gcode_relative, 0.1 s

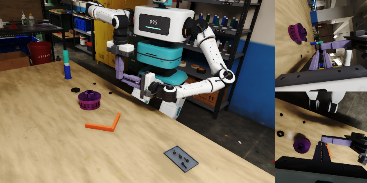R 461 19 943, 0 0 -100, 1 100 0, 4. L 435 29 928, 0 -100 0, 0 0 100, 16. Base. Camera 1177 613 1337, -74 -50 -46, -58 81 6

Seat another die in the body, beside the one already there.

T1 G91 G1 X0.0 Y0.0 Z0.0 A0.0 B0.0 C0.0 S0.0
T2 G91 G1 X-0.2 Y-0.5 Z0.1 A0.0 B0.0 C0.4 S31.0
